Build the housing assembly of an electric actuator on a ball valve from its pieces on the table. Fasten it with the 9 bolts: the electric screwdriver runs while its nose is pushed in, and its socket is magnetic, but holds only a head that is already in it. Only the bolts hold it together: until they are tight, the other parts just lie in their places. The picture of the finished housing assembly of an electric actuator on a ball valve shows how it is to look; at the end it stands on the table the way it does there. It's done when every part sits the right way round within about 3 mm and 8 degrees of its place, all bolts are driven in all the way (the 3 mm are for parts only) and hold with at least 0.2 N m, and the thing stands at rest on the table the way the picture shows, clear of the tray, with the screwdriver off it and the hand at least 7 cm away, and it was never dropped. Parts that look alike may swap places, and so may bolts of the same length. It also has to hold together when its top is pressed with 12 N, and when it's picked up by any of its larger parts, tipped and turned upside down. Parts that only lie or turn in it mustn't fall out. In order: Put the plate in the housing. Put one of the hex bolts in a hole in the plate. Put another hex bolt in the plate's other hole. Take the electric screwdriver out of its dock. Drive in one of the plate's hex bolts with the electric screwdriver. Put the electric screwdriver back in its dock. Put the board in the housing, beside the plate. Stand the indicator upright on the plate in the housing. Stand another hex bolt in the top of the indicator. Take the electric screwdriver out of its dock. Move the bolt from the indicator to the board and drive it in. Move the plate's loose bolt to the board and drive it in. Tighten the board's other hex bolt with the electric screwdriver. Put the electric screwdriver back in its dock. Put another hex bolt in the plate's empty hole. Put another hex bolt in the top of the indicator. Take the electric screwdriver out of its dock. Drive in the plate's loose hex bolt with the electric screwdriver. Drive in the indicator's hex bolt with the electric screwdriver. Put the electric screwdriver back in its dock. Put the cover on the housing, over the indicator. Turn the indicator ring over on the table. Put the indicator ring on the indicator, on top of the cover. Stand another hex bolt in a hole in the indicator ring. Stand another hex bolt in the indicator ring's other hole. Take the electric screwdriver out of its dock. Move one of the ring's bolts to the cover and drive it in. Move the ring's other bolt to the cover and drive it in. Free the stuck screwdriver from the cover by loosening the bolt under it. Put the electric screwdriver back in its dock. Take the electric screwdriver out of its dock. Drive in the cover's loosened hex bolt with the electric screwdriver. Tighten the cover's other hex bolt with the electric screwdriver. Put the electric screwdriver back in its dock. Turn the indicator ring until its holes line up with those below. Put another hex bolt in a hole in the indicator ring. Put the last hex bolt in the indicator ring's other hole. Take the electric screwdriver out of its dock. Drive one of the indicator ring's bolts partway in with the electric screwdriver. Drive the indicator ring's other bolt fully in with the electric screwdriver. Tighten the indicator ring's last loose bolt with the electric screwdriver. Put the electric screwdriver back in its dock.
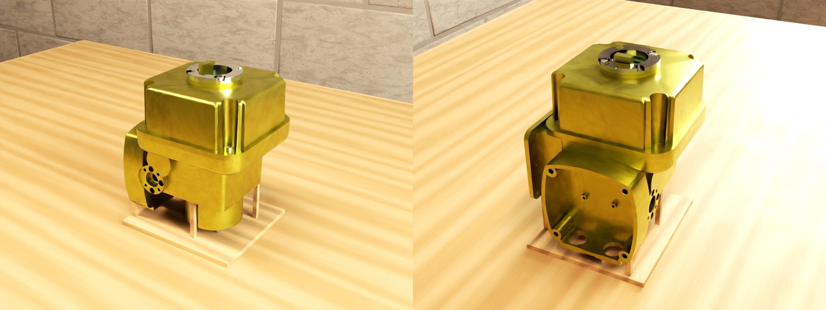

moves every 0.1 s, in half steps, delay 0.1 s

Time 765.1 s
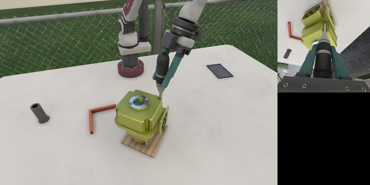C541 R513574346463591478550499413036

hold
hold
hold
hold
hold
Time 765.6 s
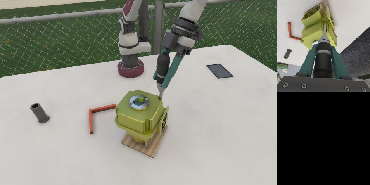C541 R513574346463591479550500413036

hold
hold
hold
hold
hold
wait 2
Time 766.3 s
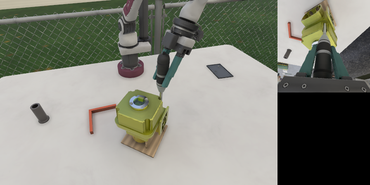C541 R513574346463591479550500413036

hold
hold
hold
hold
hold
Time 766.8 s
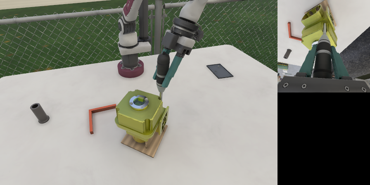C541 R513574346463591479550500413036

hold
R502498499
hold
R502498499
hold
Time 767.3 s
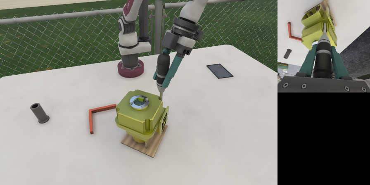C541 R514574346463591479550500413036

hold
hold
hold
hold
hold
